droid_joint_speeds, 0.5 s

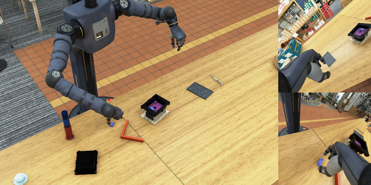R joints 74 55 -99 77 124 -72 -89, 470 -301 44, -15 -6 -99, -21 98 -3, 25, tips 16 19 124, 15 74 125, 7 44 74, -10 40 66, -21 39 59. L joints 43 57 -25 123 61 -89 29, 499 268 260, 1 0 -100, -97 25 0, 16, tips 15 -25 125, 15 -69 125, 7 -43 74, -10 -40 66, -22 -39 59. Torso joints 680. Base. Camera 1418 -1171 1415, -48 56 -67, 76 65 -1

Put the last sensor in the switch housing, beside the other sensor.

[-0.05, -0.14, -0.03, -0.23, 0.07, -0.14, -0.20, 0.74, 0.000, 0.000, 0.000, 0.000, 0.000, 0.000, 0.000, 0.000, 0.000, 0.000, 0.000, 0.000, 0.000, 0.000, 0.000, -0.02, 0.00, 0.00, 0.00, -0.01, 0.01, 0.00, 0.83, 0.000, 0.000, 0.000, 0.000, 0.000, 0.000, 0.000, 0.000, 0.000, 0.000, 0.000, 0.000, 0.000, 0.000, 0.000, 0.005, 0.000, 0.000, 0.000]
